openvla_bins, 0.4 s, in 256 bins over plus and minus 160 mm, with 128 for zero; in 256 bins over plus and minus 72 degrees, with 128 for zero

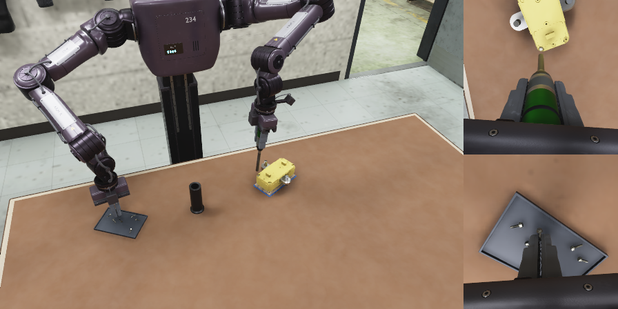R -381 191 1239, 4 80 60, 90 -30 32, 2. L 93 -43 1231, -7 78 63, 31 61 -73, 29. Base. Camera 1736, -1 -76 -65

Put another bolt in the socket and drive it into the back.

150 108 124 126 99 104 0 134 124 131 123 117 140 0 128 128 128
